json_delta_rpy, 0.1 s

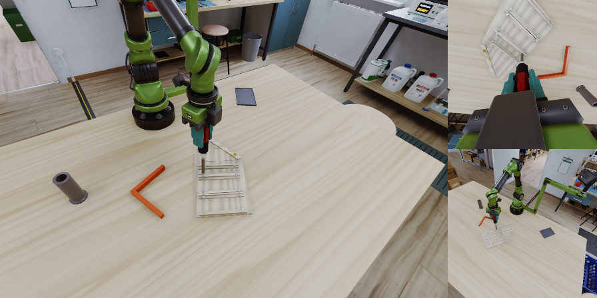R 373 5 189, 0 0 -100, 34 -94 -1, 28. Camera 703 -203 584, -50 44 -74, 59 80 8

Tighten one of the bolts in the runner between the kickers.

{"arm": {"position": {"x": -0.3, "y": -0.2, "z": -1.9}, "grip": 0.00}}
